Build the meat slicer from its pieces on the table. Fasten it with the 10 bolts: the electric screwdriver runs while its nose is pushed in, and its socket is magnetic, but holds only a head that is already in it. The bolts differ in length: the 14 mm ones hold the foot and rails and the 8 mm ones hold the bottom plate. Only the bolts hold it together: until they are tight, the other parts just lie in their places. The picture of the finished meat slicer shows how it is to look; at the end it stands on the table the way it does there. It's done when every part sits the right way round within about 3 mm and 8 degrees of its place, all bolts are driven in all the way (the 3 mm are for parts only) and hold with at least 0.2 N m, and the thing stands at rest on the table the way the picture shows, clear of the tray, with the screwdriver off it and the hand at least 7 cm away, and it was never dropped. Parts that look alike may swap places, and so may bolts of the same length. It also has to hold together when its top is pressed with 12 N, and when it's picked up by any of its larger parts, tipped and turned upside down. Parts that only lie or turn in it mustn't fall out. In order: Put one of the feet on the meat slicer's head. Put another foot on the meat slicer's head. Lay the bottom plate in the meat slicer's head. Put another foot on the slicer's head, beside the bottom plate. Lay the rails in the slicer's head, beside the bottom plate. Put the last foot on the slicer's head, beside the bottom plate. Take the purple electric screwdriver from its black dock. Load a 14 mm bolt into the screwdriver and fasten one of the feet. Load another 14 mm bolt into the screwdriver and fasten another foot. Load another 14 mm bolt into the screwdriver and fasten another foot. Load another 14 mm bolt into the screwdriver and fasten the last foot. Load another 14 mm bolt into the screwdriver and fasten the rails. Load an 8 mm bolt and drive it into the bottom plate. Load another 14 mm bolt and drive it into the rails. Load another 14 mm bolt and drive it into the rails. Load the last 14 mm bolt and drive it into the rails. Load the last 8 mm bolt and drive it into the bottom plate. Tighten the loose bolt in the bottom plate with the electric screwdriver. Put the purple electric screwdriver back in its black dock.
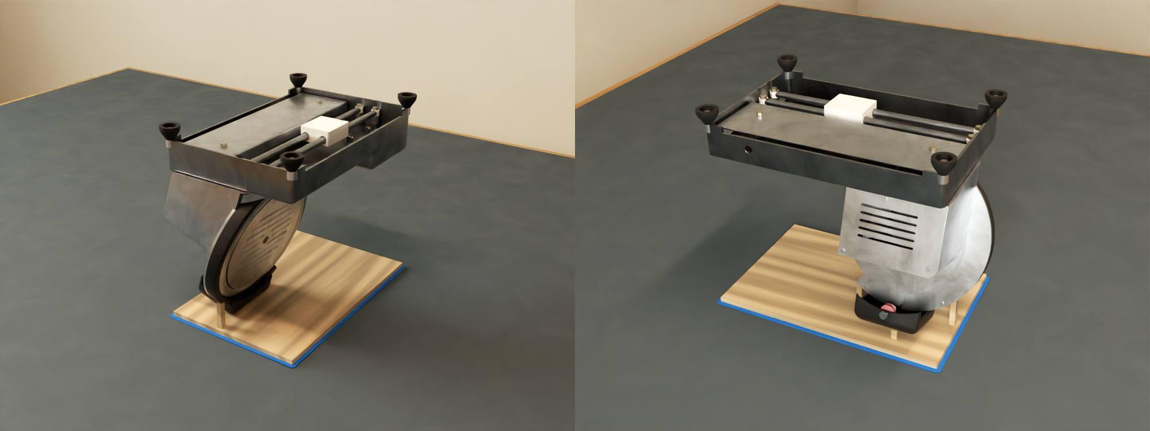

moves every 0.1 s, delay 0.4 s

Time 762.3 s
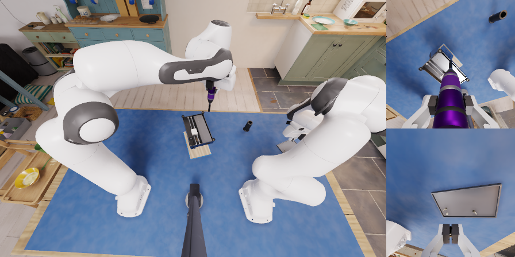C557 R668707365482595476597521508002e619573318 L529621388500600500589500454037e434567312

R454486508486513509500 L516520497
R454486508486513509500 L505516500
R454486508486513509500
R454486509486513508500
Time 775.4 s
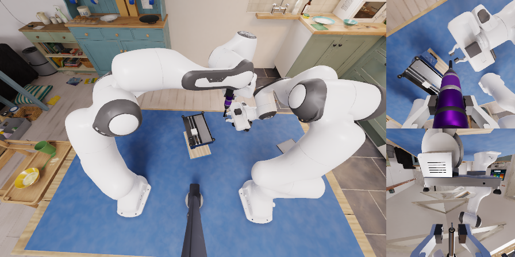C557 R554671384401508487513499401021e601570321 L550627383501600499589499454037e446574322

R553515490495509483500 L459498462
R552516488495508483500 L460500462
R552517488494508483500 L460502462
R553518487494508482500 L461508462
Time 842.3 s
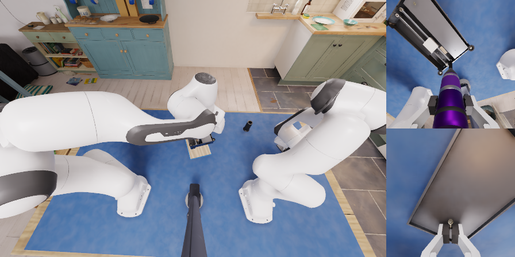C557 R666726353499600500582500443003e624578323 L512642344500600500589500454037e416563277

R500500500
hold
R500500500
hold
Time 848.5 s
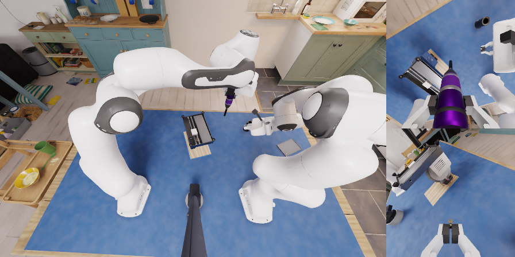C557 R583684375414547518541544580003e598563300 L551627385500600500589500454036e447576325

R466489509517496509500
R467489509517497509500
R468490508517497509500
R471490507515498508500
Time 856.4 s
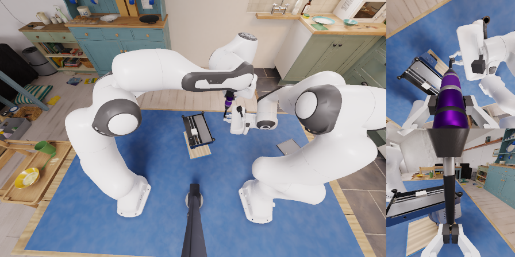C557 R550671384403508521521501598002e598566309 L550629384501600501589500454036e446574322

hold
hold
hold
hold
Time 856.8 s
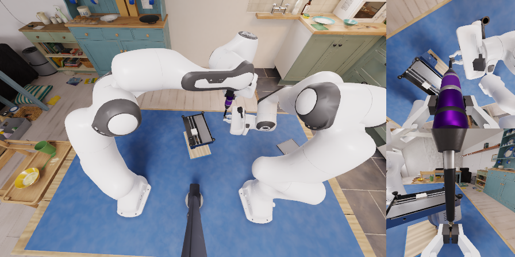C557 R550671384402501521521501598002e600567313 L550628384501600501589500454036e446574322

hold
hold
hold
hold
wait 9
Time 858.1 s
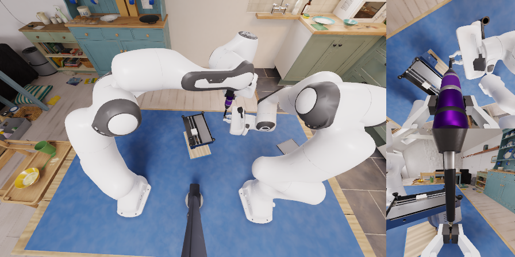C557 R550671384402500521521501598002e600567313 L550628384501600501589500454036e446574322

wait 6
L501500499500500501500
L501502499
hold
L500502500
hold
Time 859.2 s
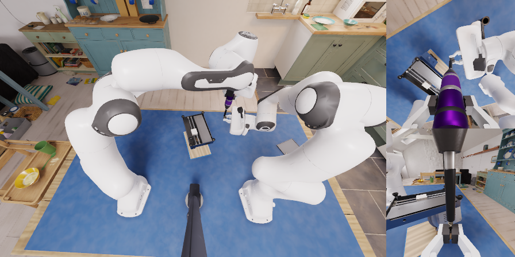C557 R550671384402500521521501598002e600567313 L550628384501600501589500454036e446574322

L500502500
hold
L500503500
L500504500
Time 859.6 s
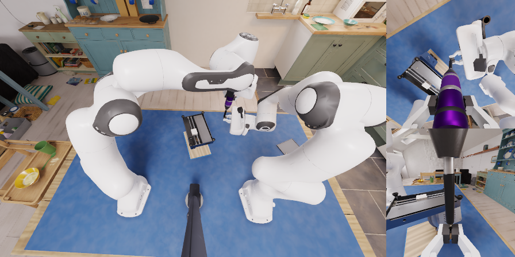C557 R550671384402501521521501598002e600567313 L551629384500600501589501454036e447575323

R500499500 L500505500
L500506500
hold
L499505500
L499503499
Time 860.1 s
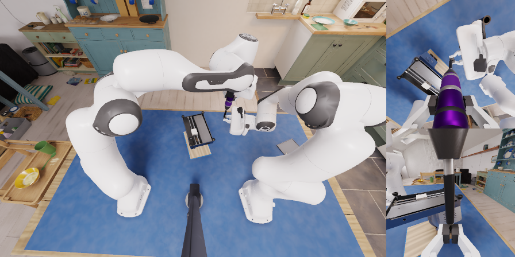C557 R550672384402501521521501598002e601567314 L551630384500600501589501454036e447575323

L500499500
R500499500 L500498500
R500499500 L500499500
hold
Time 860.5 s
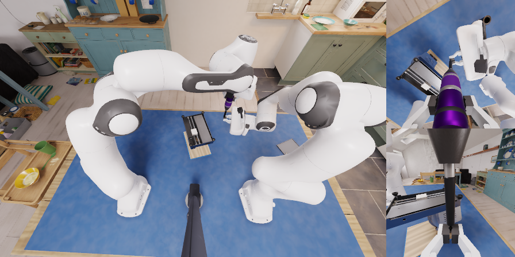C557 R550672384402501521521501598003e601567314 L551631384500600502589500454036e447575323

hold
hold
hold
hold
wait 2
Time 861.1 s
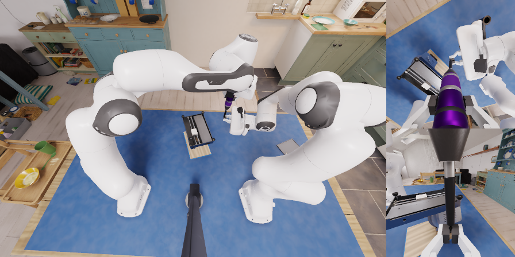C557 R550671384402501521521500598003e600567313 L551630384500600501589500454036e447575323

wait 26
R500500500500500500519
hold
hold
hold
hold
hold
R501500500 L500497500
R509500498 L497489500
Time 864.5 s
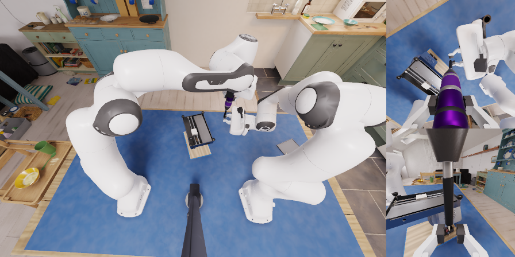C557 R550671384402500521521500598022e600567313 L551630384500600501589501454036e447575323

R520500497499501499500 L492479501
R531502495494505497500 L477474503
R537505495490508494478 L462477506
R540508496487510491500 L451484508
R542510497487511490500 L448492508
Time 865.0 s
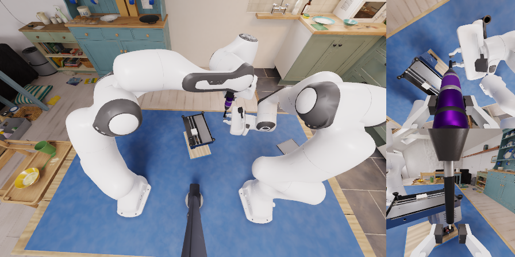C557 R551671384402501521521501598022e601567313 L550629384500600501589501454036e447575322

R542511497486512490500 L446497508
R543513498486512491500 L446499508
R543514499486512491500 L446500507
R542515499486512490500 L447503507
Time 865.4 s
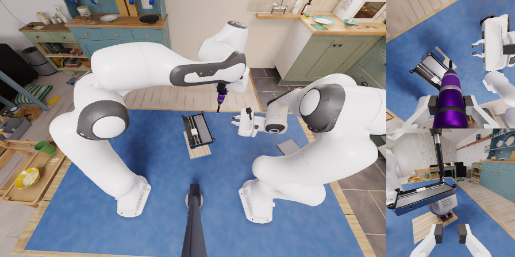C557 R566673382405511530531511594021e600565306 L537620386501600501589500454036e438569316

R542514498486511489500 L450511507
R542515498486511490500 L454519507
R543516497486512490500 L467527505
R542516495486512490500 L482530502
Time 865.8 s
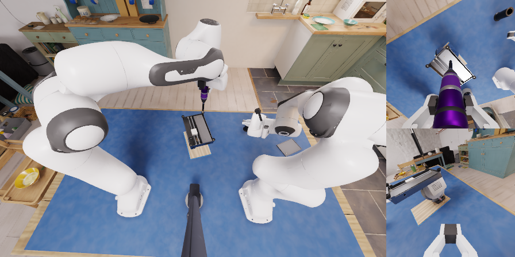C557 R584679381414530541549524584000e599563300 L514620389501600501589500454036e428564304

R542515493486512490500 L494528500
R542515491486512490500 L498522500
R541515490486511490500 L500512500
R541515488486511490500
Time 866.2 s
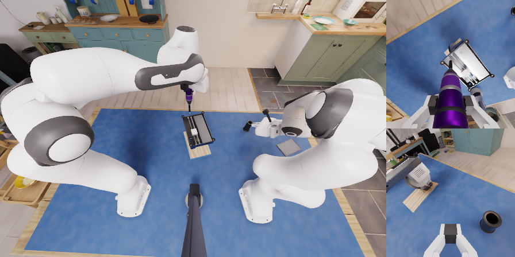C557 R601685380427549547565531569000e599563298 L496628392501600501589500454036e422562297

R541516486486512489500
R540516483486512489500
R538516481486511490500
R538515480485511490500
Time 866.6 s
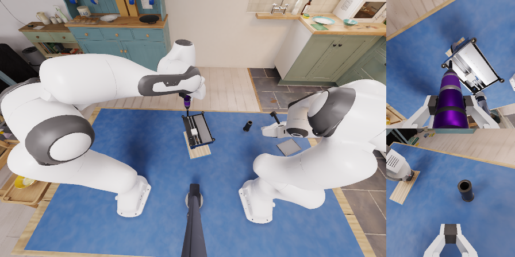C557 R618691376442567546579534551000e601563297 L494638392500600501589501454036e422562298

R537515478485512490500
R536515476486512490500
R534516474486512490500
R533517473486511490500
